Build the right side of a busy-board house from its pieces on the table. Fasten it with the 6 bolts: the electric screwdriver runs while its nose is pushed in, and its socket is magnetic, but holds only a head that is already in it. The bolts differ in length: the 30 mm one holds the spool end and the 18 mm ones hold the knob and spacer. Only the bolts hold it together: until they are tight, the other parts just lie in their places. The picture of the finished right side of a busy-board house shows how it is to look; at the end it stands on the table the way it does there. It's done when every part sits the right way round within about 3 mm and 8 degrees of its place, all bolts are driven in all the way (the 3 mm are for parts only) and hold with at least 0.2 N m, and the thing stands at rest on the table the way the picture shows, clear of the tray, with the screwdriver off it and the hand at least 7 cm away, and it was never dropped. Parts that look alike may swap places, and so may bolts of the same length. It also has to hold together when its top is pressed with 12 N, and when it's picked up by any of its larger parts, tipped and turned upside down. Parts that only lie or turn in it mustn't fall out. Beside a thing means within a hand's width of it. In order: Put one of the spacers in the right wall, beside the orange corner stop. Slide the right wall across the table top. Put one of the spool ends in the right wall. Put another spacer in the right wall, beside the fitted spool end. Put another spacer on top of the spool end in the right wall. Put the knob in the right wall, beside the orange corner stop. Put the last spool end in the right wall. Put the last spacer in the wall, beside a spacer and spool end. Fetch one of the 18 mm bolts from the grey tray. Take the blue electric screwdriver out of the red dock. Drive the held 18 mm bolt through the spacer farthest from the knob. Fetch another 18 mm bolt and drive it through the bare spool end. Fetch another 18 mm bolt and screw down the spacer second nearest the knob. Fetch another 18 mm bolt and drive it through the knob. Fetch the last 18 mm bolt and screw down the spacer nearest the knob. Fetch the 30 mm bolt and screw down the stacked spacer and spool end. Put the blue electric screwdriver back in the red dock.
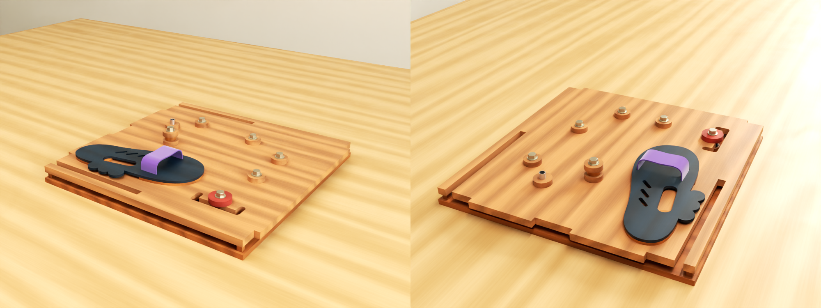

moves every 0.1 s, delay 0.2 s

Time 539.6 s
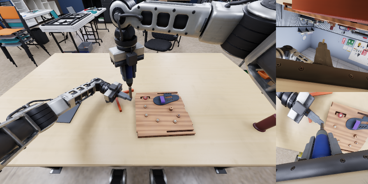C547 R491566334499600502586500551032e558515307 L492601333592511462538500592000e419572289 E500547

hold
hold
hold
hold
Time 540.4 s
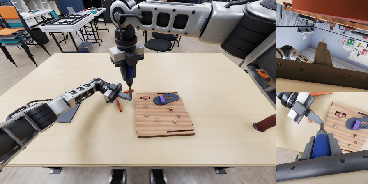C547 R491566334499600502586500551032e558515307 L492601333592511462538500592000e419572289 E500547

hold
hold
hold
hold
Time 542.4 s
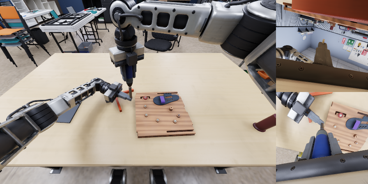C547 R491566334499600502586500551032e558515307 L492601333592511462538500592000e419572289 E500547

hold
hold
hold
hold
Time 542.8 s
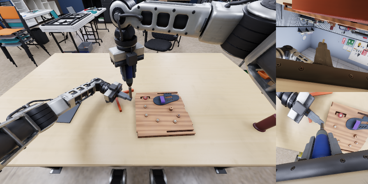C547 R491566334499600502586500551032e558515307 L492601333592511462538500592000e419572289 E500547

hold
hold
hold
hold
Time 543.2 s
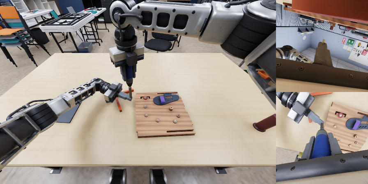C547 R491566334499600502586500551032e558515307 L492601333592511462538500592000e419572289 E500547

hold
hold
hold
hold
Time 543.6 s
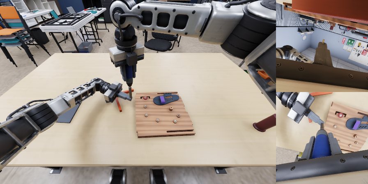C547 R491566334499600502586500551032e558515307 L492601333592511462538500592000e419572289 E500547

hold
hold
hold
hold
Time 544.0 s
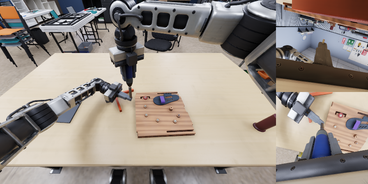C547 R491566334499600502586500551032e558515307 L492601333592511462538500592000e419572289 E500547

hold
hold
hold
hold
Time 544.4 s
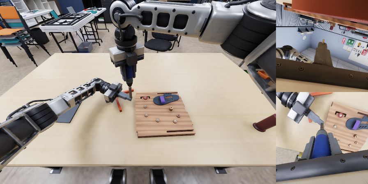C547 R491566334499600502586500551032e558515307 L492601333592511462538500592000e419572289 E500547

R500501500 L500499500500500500515
R500499499
R500497499
R500496500
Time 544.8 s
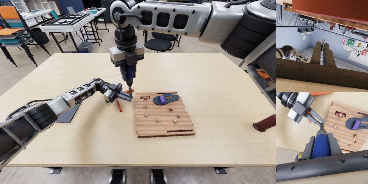C547 R491566333499600501586500551032e558515307 L492600333592511462538500592015e419572289 E500547

hold
hold
R500497500 L498501501
R502490499 L490499504498500501500
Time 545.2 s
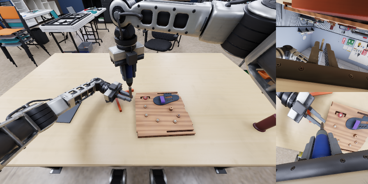C547 R491566333499600502586500551032e558514307 L492600333592511462538500592015e419572289 E500547

R507485498 L483497508495499503500
R522486497 L485495507486497509500
R537490495e537493494 L493493505478495514500e488488502
R547494493 L500492503474493516500
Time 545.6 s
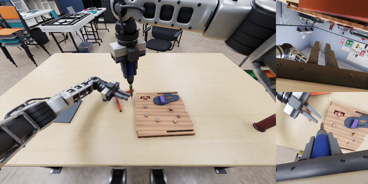C547 R493562333499600502586500551032e560513307 L487600335592512462537507593015e419570290 E500547

R549497492 L504492501473492516500
R549501492 L506494500472492516500
R550504492 L507495500472492516500
R551507493 L507496500472491516500
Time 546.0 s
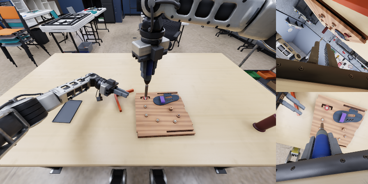C547 R512560330499600502586500551032e577512303 L487597336592519465522549585015e414566290 E500547

R551508494 L507495500473490515500
R548510495 L507495500473489515500
R542511495e532507477 L508495499473489515500
R531512495 L507497499473488514500
